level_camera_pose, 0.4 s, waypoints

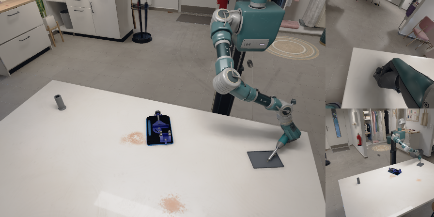R 667 880 745, 4 97 23, 69 14 -71, 0, tips 35 65 102, 20 40 66, 5 37 68, -9 30 68, -21 28 68. Base. Camera 886, 0 66 75, 100 0 0
R667720436504597523569514429000t500500500i500500500m500500500r500500500l500500500 B500500500

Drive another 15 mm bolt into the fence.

R666720435503597522569514429000t499502499i499506489m499506488r499512479l499511478
